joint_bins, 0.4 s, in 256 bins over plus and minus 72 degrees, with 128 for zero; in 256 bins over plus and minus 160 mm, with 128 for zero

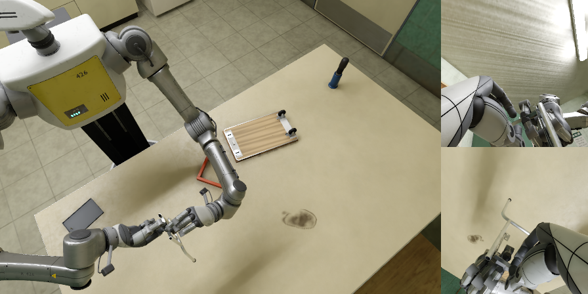R joints 62 50 -66 93 -66 43 -51, 614 23 1073, 8 100 -1, 2 -1 -100, 0, tips 19 46 121, 20 56 123, 7 49 68, -11 47 60. L joints 33 15 -6 75 143 -70 -79, 638 15 1074, -2 -100 -1, -11 1 -99, 5, tips 17 -35 122, 19 -67 124, 7 -47 79, -11 -44 70. Torso joints 774. Base. Camera 881 89 1894, -42 23 -88, 56 83 -5

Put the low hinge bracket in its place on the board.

128 128 128 128 128 128 128 0 128 128 128 128 128 128 128 128 128 128 128 128 127 128 133 129 126 124 132 13 128 128 128 128 128 128 128 128 129 128 128 128 127 128 128 128
